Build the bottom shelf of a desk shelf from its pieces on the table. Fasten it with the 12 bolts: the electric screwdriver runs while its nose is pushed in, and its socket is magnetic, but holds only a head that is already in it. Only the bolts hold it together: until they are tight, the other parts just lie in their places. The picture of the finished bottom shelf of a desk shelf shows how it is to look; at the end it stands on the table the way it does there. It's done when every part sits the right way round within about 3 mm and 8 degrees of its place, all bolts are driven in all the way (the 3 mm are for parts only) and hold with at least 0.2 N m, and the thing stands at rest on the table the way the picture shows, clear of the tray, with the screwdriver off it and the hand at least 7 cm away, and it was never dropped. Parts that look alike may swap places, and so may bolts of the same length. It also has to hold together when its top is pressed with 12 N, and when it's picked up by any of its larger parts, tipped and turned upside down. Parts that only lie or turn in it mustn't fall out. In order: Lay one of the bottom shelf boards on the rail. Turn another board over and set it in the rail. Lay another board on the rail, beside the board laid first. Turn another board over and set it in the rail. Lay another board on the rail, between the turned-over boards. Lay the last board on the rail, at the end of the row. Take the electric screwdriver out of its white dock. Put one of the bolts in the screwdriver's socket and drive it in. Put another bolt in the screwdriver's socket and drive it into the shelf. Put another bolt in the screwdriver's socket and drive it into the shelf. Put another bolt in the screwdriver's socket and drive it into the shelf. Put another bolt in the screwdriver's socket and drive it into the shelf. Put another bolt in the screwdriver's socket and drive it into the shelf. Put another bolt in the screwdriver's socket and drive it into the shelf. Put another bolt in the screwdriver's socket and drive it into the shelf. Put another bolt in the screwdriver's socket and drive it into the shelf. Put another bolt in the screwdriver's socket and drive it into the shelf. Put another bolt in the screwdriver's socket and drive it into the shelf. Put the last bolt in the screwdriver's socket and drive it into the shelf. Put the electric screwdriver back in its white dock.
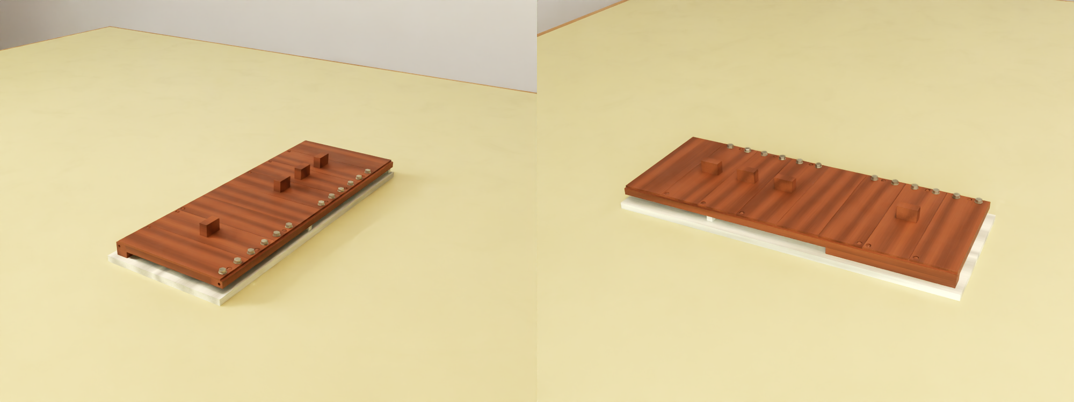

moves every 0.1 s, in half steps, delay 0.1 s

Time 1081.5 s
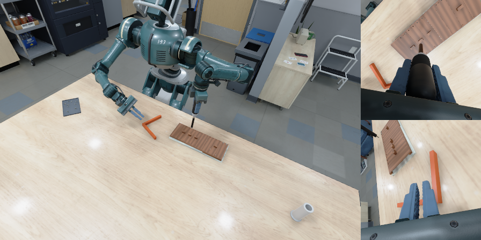C546 R462693439575559472436554445008e387672522 L541659423499600500514500401033e599628468

R414496517548538501500 L592512481
R414500517548540501500 L590516481500498498500e523504544
R416502517548542501500 L588520481
R416502517546542501500 L584524483
R414502517544544501500 L576528485498500498500
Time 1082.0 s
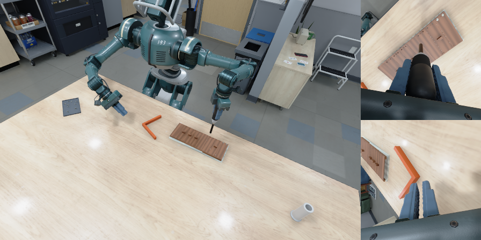C546 R438693444564572475426567501008e377665528 L566664418500600500515500401033e605628480

R414504517542546503500 L558530489e508504520
R410504517540548504500 L534528492500498498500
R410504519540548504500 L512524496
R410502517538548502500 L502516500
R412504517536550504500 L500508500
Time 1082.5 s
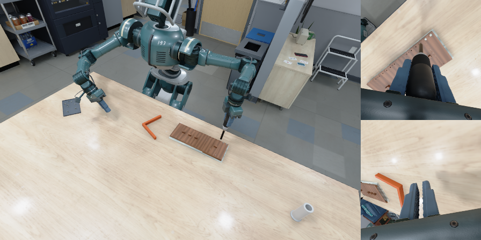C546 R414694449552583479438554557008e370659534 L577672416501600500516500401033e606628483

R414506517534552504500
R414508517532552506500
R412512517532554506500
R414512517530554506500
R412514519528556508500
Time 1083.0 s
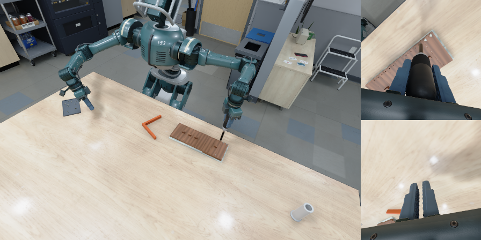C546 R390696454538591483475528593008e366653538 L577673416501600500516500401033e606628483

R412516517526556508500
R412516517524556508500
R412518517522558510500
R414518515520558510500
R420520513516554510500
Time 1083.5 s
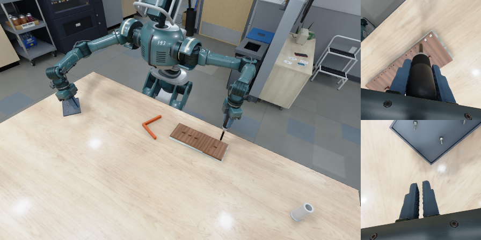C546 R366700459523597488526505596008e365650539 L577673416501600500516500401033e606628483

R436528513512542508500
R458532511508528506500
R482528506
R496520502
R500510500
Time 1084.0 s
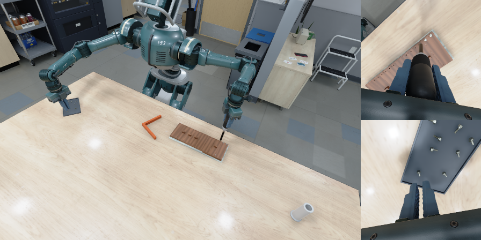C546 R354707461515598491552500586008e365651538 L577673416501600500516500401033e606628483

hold
hold
hold
hold
hold
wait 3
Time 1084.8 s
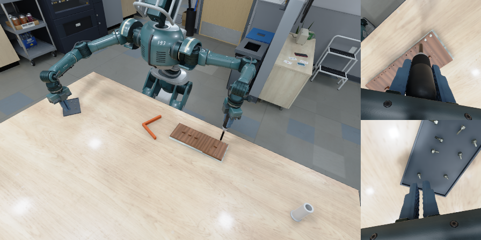C546 R354708461515598491551500586008e365651538 L577673416501600500516500401033e606628483

hold
hold
hold
hold
hold
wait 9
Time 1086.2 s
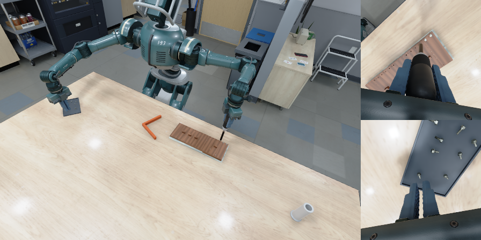C546 R354708461515598491551500586008e365651538 L577673416501600500516500401033e606628483

hold
hold
hold
hold
hold
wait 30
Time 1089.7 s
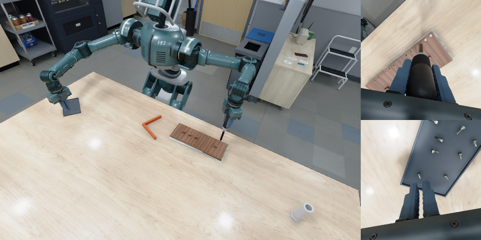C546 R354708461515598491551500586008e365651538 L577673416501600500516500401033e606628483

hold
hold
hold
hold
hold
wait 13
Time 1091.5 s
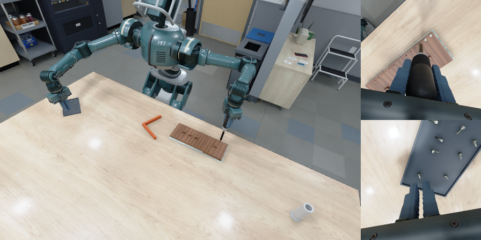C546 R354708461515598491551500586008e365651538 L577673416501600500516500401033e606628483

R500506500 L500500500
R500512500 L500502500
R500518500 L500506502
R500520500 L500506502
R500518502 L500504500
R500512502500498500500
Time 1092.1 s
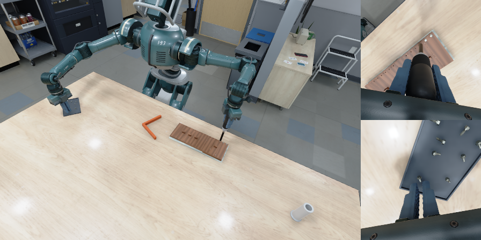C546 R354712461515598491551500586008e366653538 L577674416501600500516500401033e606628484

R500508500 L500500498
R502504498500500500492
L502498500
R502504500 L502498502
L500498504
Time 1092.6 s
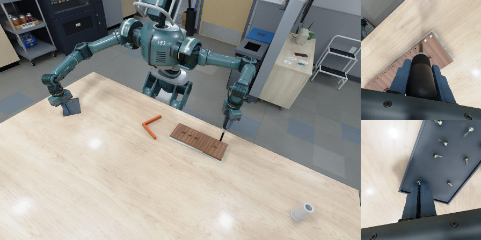C546 R354713461515598491551500586002e366653538 L577675416501600500516500401033e606628484

L498498504
L498498502
L496500500
hold
L496498498
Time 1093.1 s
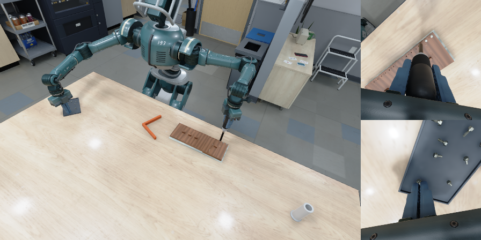C546 R354713461515598491551500586002e366653538 L577675416501600500516500401033e607628484

L498498498
L500498498
L502498500
hold
hold
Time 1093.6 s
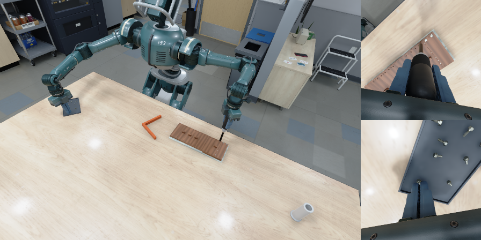C546 R354713461515598491551500586002e366653538 L577675416501600500516500401033e607628484

L500500500
hold
hold
hold
hold
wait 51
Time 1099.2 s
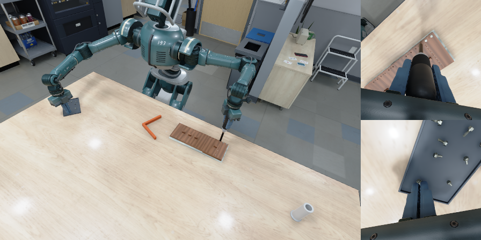C546 R354713461515598491551500586002e366653538 L577675416501600500516500401033e607628484

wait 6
R500498502
R500488502 L498500502
R510474498498494500500 L500502502
R524464494496486498500 L500504502
R544468491492470494500 L502506500
R568476487486454492500 L502508500
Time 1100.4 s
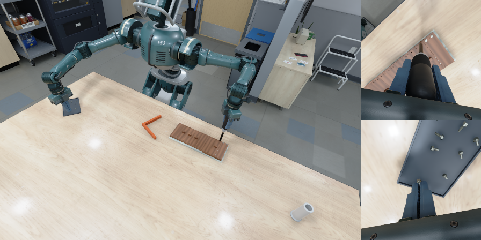C546 R358707461517598490544501590002e365652539 L576676416501600500516499401033e607628484

R584480483482444490500 L502508498
R590482481480440490500 L500510500
R592484481478442490500 L500510500
R592484483476442490500 L500510500
R590486483474444492500
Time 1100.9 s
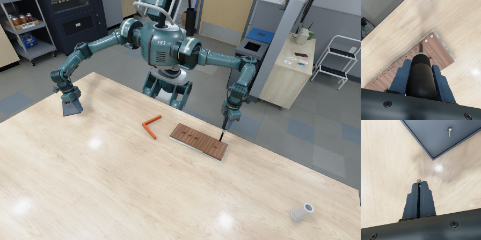C546 R381702456532594486493517598002e366654538 L576676416501600500516499401033e607627484

R592488483472444492500 L502510500
R594488481470446494500
R594488481468446494500
R592488481466446494500 L500510500
R590490479464448494500 L500510500
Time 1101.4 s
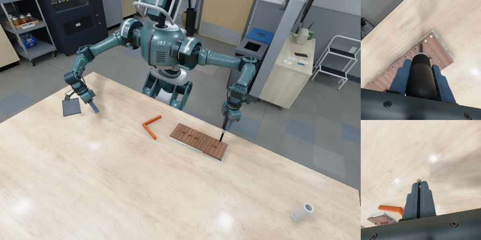C546 R406699451547586481448544573002e370659535 L577676416501600499516499401033e607627484

R592494481462450496500
R592496485462452496500 L500510502
R590496485460452498500
R588494483458452497500
R588494483456454497500
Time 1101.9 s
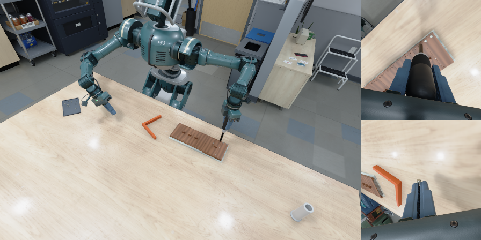C546 R431697446560577476427564522002e376666529 L577677416501600499516499401033e607627484

R586496483456456497500
R588498481454458497500 L500512500
R588500481452460499500
R588504481450460499500
R588504481450462499500
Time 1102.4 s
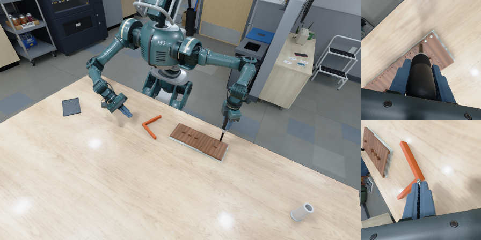C546 R455696441572564473430562463002e386673523 L577677416501600499516499401033e607627484

R588506481450464501500
R590506481448466501500
R590506481446466501500
R590508481446468501500
R586508483448472501500 L500514502
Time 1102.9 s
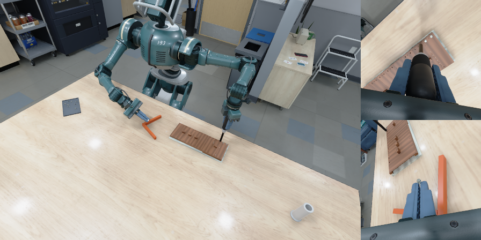C546 R480697436581551470451531419002e400680517 L577677416501600499516499401033e607627484

R574506485452478501500
R552504489464484502500
R532502492476490500500
R516500496488496500500
R508500498
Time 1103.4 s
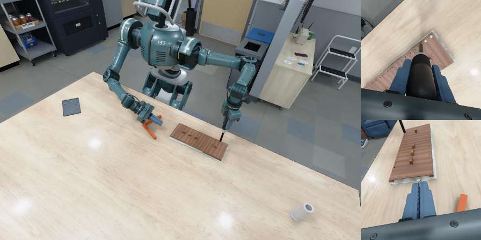C546 R495698433586540469465501406002e409683515 L577677416501600499516499401033e607627484

R502500498
L500514500
hold
hold
hold
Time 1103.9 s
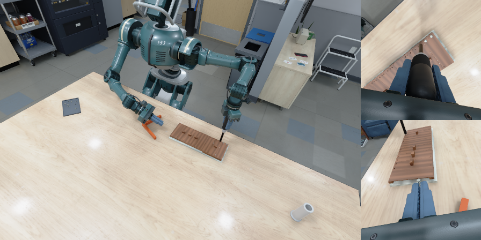C546 R496698433586540468465500406002e410683515 L577677416501600499516499401033e607627484

hold
hold
hold
hold
hold
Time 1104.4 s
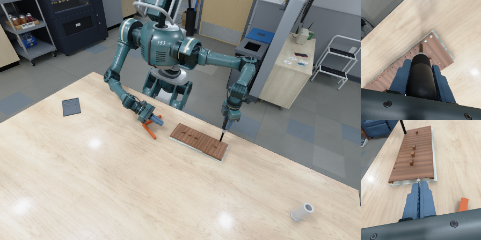C546 R496698433586540468465500406002e410683515 L577677416501600499516499401033e607627484

hold
hold
hold
hold
hold
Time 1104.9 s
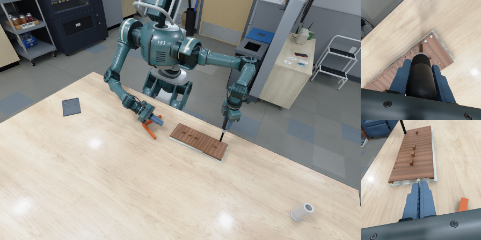C546 R496698433586540468465500406002e410683515 L577677416501600499516499401033e607627484

hold
hold
hold
hold
hold
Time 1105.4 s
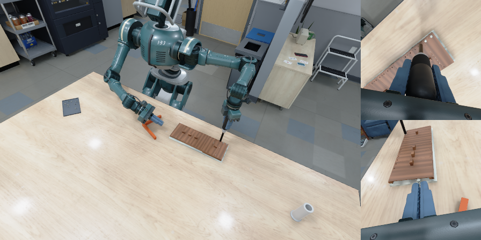C546 R496698433586540468465500406002e410683515 L577677416501600499516499401033e607627484

hold
hold
hold
hold
hold
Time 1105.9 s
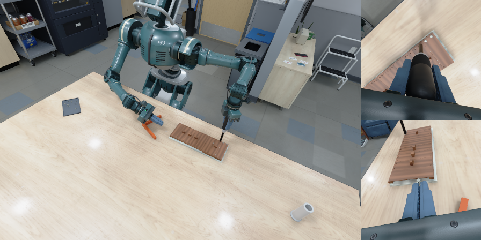C546 R496698433586540468465500406002e410683515 L577677416501600499516499401033e607627484

hold
hold
hold
hold
hold
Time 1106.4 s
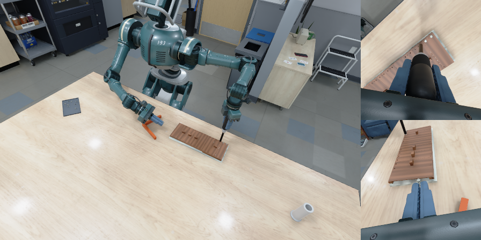C546 R496698433586540468465500406002e410683515 L577677416501600499516499401033e607627484

hold
hold
hold
hold
hold
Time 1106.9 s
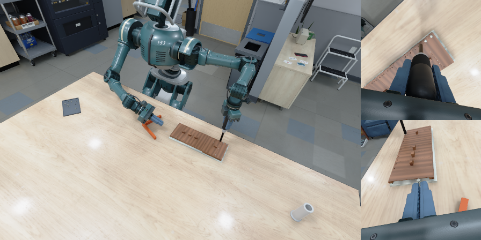C546 R496698433586540468465500406002e410683515 L577677416501600499516499401033e607627484

hold
hold
hold
hold
hold
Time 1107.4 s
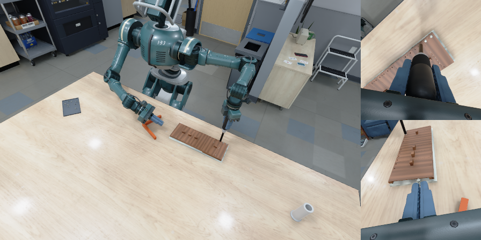C546 R496698433586540468465500406002e410683515 L577677416501600499516499401033e607627484

hold
hold
L500510500
L500508500
L500504500
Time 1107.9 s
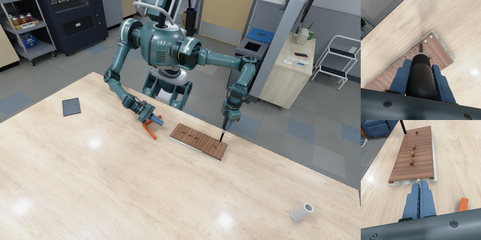C546 R496698433586540468465500406002e410683515 L577676416501600499516499401033e607627484

L500500500
L500498500
L500498502
L500498502
L500496502
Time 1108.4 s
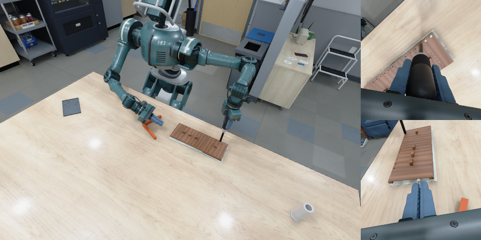C546 R496698433586540468465500406002e409683515 L577676416501600500516500401033e607627484

L500494500
hold
hold
hold
hold
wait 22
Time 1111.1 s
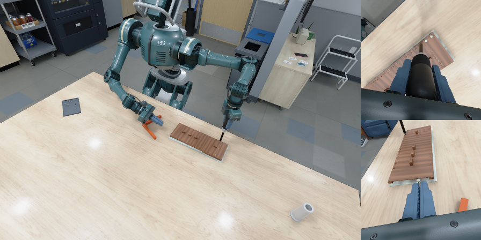C546 R496698433586540468465500406002e410683515 L577675416501600500516500401033e607627484

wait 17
L500500500
hold
L498502500
L498504500
L500506502
L500506502
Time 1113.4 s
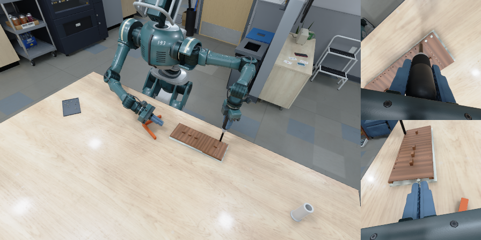C546 R496698433586540468465500406002e410683515 L577676416501600500516500401033e606627484

L500508500
L500510500
L500510500
L500510500
hold
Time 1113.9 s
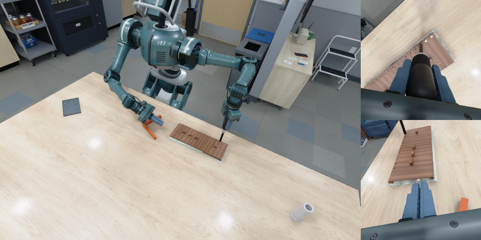C546 R496698433586540468465500406002e410683515 L577676416501600500516499401033e607627484

hold
hold
hold
L500510500
hold
